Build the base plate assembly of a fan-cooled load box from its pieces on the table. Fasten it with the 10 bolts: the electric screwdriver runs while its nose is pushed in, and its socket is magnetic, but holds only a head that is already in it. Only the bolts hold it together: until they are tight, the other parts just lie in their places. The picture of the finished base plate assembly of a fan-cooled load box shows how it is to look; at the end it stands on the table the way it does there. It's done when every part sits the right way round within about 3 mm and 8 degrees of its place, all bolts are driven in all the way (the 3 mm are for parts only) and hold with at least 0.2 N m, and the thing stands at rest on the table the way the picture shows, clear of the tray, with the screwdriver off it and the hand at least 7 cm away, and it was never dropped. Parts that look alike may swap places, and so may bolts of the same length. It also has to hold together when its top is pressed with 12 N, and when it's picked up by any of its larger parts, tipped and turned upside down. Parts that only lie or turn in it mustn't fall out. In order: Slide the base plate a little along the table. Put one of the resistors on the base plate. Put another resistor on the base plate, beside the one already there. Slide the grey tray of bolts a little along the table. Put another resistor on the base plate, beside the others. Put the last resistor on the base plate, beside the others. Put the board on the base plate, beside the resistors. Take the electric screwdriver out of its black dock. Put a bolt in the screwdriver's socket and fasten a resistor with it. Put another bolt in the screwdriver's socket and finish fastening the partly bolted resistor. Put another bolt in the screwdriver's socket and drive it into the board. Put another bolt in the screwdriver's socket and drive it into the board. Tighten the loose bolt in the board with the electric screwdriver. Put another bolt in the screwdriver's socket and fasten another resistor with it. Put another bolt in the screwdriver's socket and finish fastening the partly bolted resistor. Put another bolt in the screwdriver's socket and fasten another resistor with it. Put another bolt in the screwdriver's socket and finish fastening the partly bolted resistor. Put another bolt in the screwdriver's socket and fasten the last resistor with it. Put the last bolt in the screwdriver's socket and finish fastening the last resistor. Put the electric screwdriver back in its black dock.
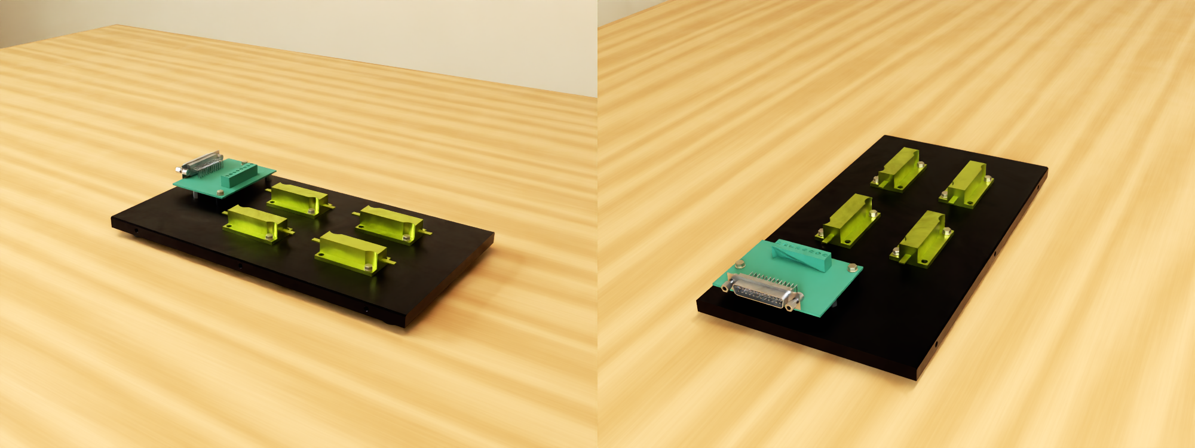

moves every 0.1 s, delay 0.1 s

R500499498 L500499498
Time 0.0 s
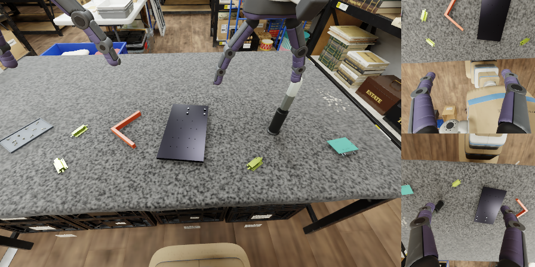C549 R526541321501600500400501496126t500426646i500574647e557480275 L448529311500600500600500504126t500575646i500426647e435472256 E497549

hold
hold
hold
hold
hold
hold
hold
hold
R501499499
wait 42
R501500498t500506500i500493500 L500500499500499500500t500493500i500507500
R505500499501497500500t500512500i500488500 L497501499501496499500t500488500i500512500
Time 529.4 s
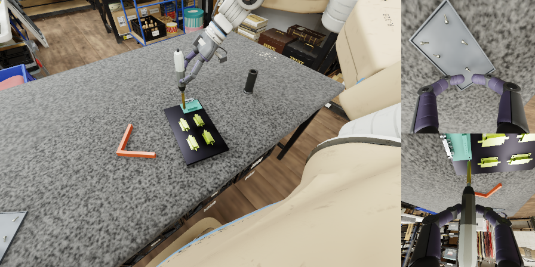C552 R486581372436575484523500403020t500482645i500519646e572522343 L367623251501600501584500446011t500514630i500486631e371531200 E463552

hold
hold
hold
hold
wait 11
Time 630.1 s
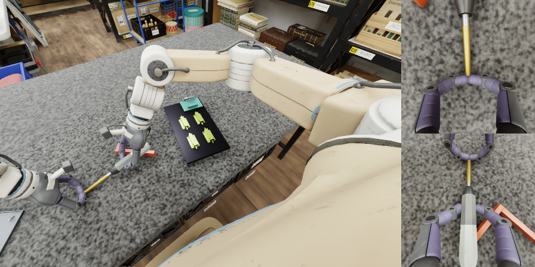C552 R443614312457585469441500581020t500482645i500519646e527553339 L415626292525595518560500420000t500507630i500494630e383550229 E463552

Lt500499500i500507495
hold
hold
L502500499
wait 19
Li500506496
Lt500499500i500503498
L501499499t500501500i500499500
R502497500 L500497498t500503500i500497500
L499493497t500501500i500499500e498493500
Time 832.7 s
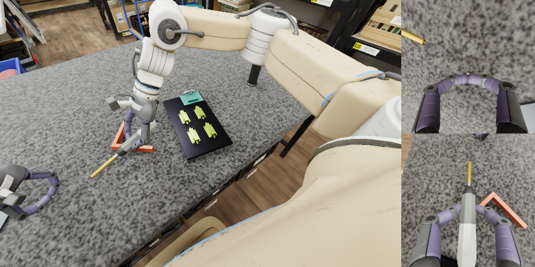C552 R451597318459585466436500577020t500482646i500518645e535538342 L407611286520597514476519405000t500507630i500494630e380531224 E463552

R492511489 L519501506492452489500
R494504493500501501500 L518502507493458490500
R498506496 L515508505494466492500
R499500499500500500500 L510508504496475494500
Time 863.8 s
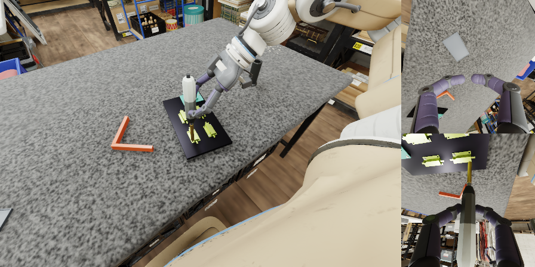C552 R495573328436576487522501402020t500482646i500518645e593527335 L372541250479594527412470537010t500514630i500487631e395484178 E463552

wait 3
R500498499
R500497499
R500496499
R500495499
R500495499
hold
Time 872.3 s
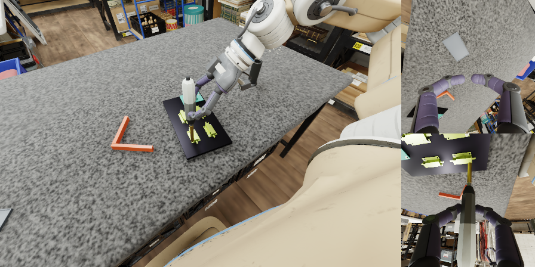C552 R495574328436576487522501402020t500482646i500518645e593527335 L372541249479594527412470537010t500514630i500487631e395484178 E463552

R501499499
R501501499
R500502499
R500503499
R501503499
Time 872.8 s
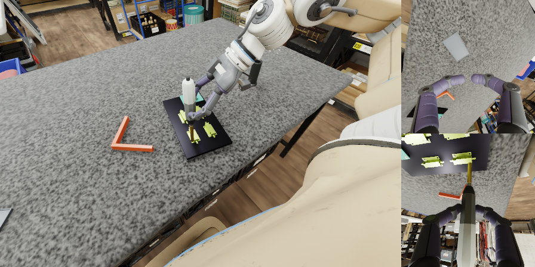C552 R494575328436576487522502402020t500482646i500518645e593528335 L372541250479594527412470537010t500514630i500487631e395484178 E463552

hold
R501502499i500455470
hold
R501503499
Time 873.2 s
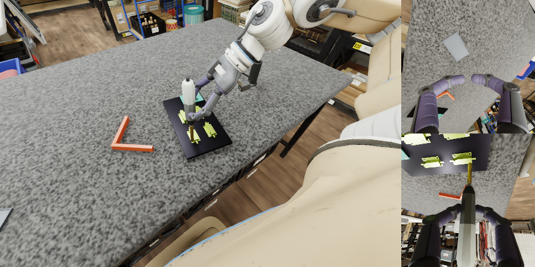C552 R494575328436576487522502402020t500482646i500518645e593528335 L372541250479594527412470537010t500514630i500487631e395484178 E463552

hold
hold
hold
R501503499
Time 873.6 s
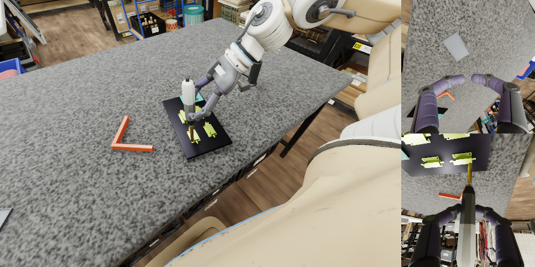C552 R494575328436576487522502402020t500482646i500518645e593528335 L372541250479594527412470537010t500514630i500487631e395484178 E463552

hold
hold
hold
R501503499
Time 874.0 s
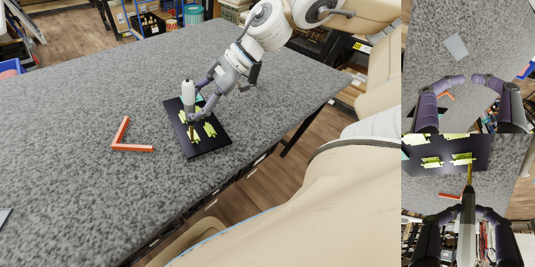C552 R494576328436576487522502402020t500482646i500518645e593528335 L372541250479594527412470537010t500514630i500487631e395484178 E463552

hold
hold
hold
R502503499
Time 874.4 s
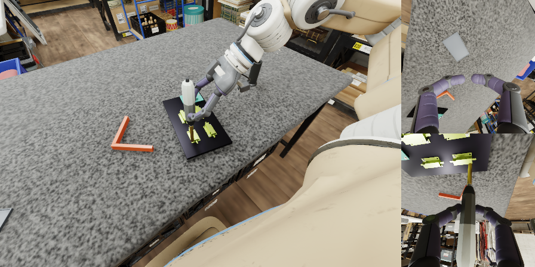C552 R494576328436576487522502402020t500482646i500518645e593528335 L372541250479594527412470537010t500514630i500487631e395484178 E463552

hold
R501503498
hold
R501503499
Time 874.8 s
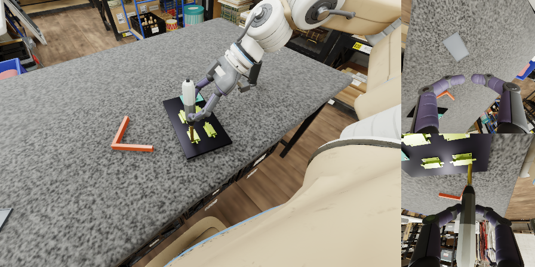C552 R494576328436576487522502402020t500482646i500518645e593528335 L372541250479594527412470537010t500514630i500487631e395484178 E463552

hold
hold
hold
R501503498
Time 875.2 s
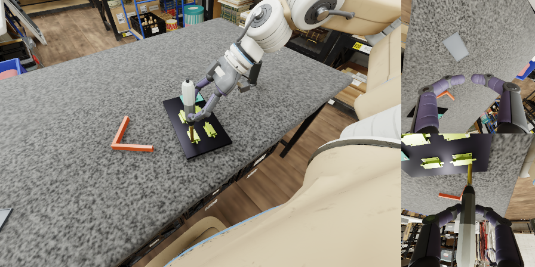C552 R494576328436576487522502402020t500482646i500518645e593528335 L372541250479594527412470537010t500514630i500487631e395484178 E463552

hold
R501503499
hold
hold
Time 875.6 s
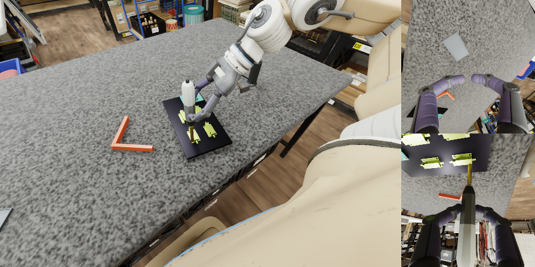C552 R494576328436576487522502402020t500482646i500518645e593528335 L372541250479594527412470537010t500514630i500487631e395484178 E463552

hold
R501503499
hold
hold
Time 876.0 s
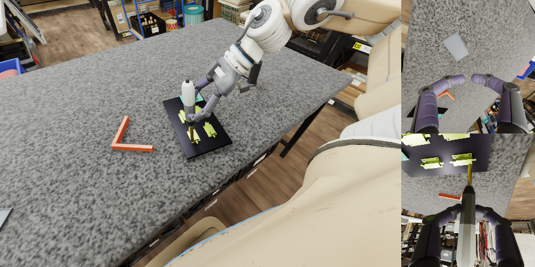C552 R494576328436576487522502402020t500482646i500518645e593528335 L372541250479594527412470537010t500514630i500487631e395484178 E463552

R502503498
hold
R501503499
hold
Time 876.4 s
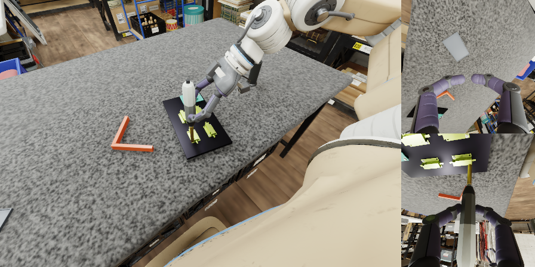C552 R494577328436576487522502402020t500482646i500518645e593529335 L372541250479594527412470537010t500514630i500487631e395484178 E463552

Rt500534481i500456472
R501503499
Ri500456471
hold
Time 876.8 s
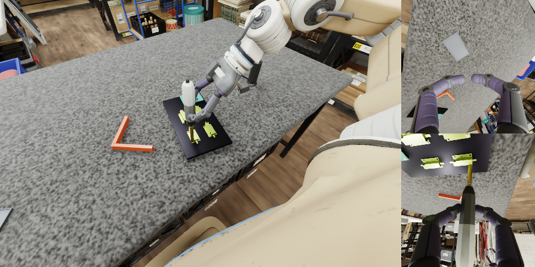C552 R494577328436576487522502403020t500481646i500518645e593529335 L372541250479594527412470537010t500514630i500487631e395484178 E463552

hold
hold
hold
hold
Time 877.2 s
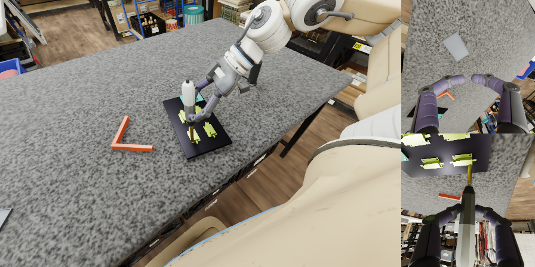C552 R494577328436576487522502402020t500481646i500518645e593529335 L372541250479594527412470537010t500514630i500487631e395484178 E463552

hold
R501502499
R501500499
R500497499
R500494499
R500490500
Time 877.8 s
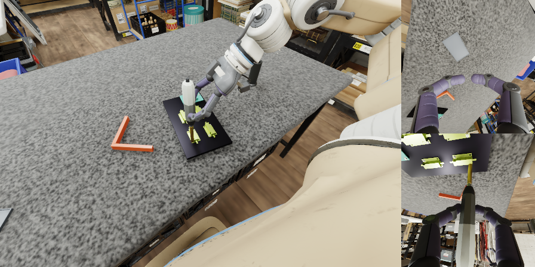C552 R494576329436576487522502402020t500481646i500518645e593528335 L372541250479594527412470537010t500514630i500487631e395484178 E463552

R500486500
R500486500
R500490499
R500494499
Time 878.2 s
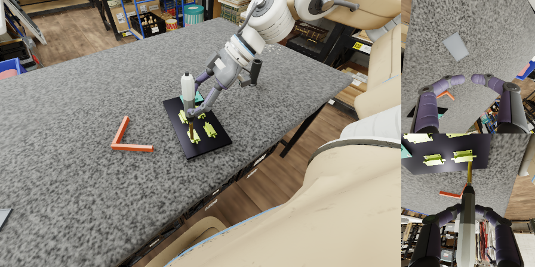C552 R494572329436576487522501402020t500482646i500518645e592527335 L372541249479594527412470537010t500514630i500487631e395484178 E463552

hold
hold
R501498499
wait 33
Ri500456471
hold
hold
hold
hold
hold
hold
hold
hold
hold
hold
hold
hold
hold
hold
hold
R500495499 L501496499e496501503
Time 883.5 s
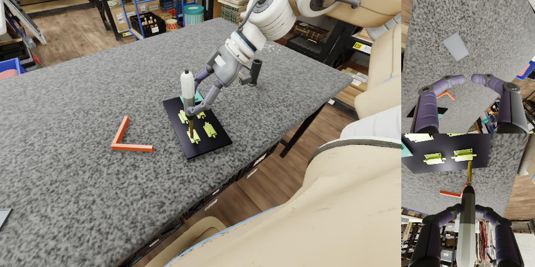C552 R494571329436576487522501402020t500482646i500518645e592526335 L372541249479594527412470537010t500514630i500487631e395484178 E463552

R500489499 L501490499e491499505
R500482499e496495503 L500483498e492491504
R501476499t500534480 L500477498e497481503
R501472499 L501472499e499473502
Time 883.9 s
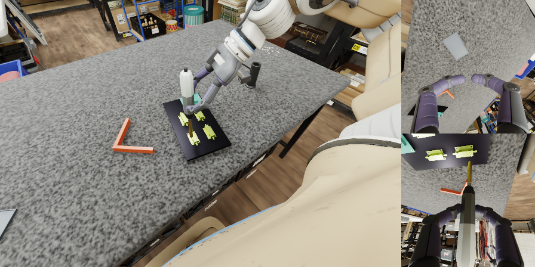C552 R494570329436576487522501402020t500482646i500518645e591529336 L371540250479594527412470536010t500514630i500487631e393487179 E463552

R500467499 L501468499e500469502
R500465498t500534481e494481504 L500466499e499465501
R501466499i500455471e493482504 L500467499e497464501
R501467499e495479503 L500468499e495463500
